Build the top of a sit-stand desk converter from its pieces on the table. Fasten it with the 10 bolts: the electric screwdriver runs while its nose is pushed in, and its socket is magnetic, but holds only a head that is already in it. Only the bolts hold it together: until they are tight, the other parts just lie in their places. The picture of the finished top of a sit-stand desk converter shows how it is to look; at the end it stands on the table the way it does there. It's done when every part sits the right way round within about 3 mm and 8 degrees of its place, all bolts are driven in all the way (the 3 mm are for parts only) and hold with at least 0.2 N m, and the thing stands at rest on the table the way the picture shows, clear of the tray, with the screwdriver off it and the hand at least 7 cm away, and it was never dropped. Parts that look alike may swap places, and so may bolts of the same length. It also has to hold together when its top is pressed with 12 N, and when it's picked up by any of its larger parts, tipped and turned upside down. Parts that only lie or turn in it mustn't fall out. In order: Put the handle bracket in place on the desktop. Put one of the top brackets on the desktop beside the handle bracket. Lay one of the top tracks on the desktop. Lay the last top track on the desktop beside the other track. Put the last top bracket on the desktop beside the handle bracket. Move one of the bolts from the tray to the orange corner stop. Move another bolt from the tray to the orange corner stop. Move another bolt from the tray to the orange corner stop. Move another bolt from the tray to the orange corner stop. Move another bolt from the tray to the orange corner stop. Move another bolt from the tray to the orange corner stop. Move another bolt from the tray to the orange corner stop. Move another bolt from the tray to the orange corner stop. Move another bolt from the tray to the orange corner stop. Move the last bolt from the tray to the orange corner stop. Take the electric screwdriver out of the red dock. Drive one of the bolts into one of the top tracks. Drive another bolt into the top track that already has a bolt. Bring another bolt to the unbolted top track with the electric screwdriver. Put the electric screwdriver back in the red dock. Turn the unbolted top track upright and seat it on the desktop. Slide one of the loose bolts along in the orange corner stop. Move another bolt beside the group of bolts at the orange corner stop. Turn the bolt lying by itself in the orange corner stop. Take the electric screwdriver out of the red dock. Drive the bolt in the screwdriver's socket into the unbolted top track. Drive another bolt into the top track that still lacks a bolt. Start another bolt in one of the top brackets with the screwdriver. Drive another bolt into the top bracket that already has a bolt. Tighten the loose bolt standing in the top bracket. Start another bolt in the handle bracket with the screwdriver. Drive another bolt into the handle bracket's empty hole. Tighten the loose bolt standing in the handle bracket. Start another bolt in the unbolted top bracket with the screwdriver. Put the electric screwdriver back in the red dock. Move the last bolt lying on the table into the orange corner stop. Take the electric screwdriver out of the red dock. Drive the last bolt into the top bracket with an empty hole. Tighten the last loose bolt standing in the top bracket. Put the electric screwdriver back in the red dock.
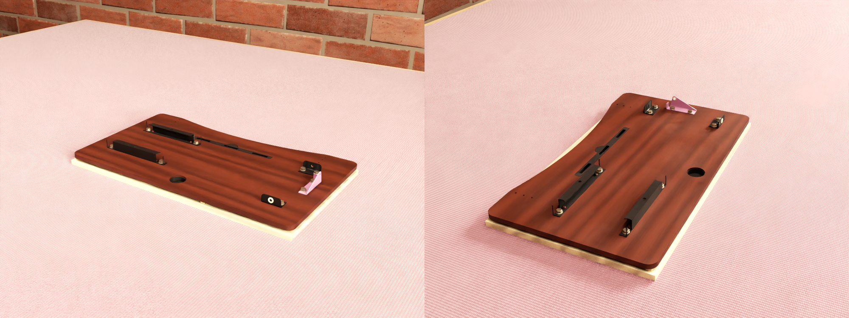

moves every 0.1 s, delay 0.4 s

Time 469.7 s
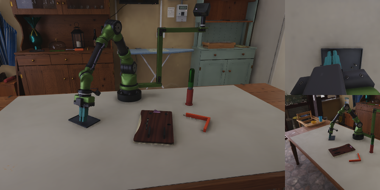C521 R424623470489597478410499543006e462509524

R552496497500514499500
R552497497500514499500
R551497496500515500500
R551497496500515500500
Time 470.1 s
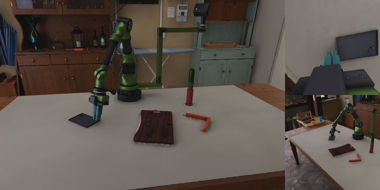C521 R444620468485597481419499559006e478507525

R553498497500514500500
R552498497500514500500
R551498498500515500500
R551499498500515500500
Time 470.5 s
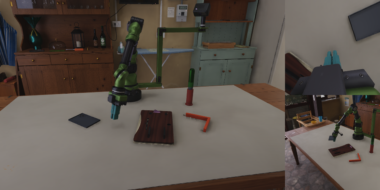C521 R466618466481597484434500575006e494507528

R552501498500514499500
R552502498500514499500
R552502498500514500500
R552502498500514500500
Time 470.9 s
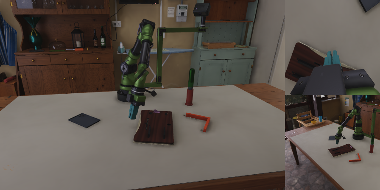C521 R489617465478597488452500588006e509511530

R552502498500514499500
R553501498500514499500
R554501498500514500500
R553501497499514500500e515524491
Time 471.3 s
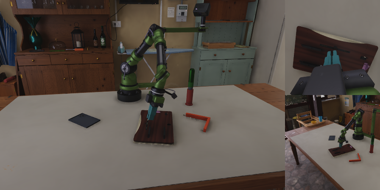C521 R512617464476597493473500596006e521518531

R551502496499514500500
R550503496500514499500
R549504496500514499500
R543505497500512499500
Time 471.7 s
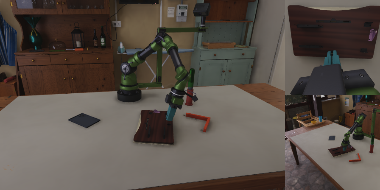C521 R536618462475597499494500600006e531529530

R536506498500509499500
R526506498500507500500
R517506499500504500500
R508504499499502499500
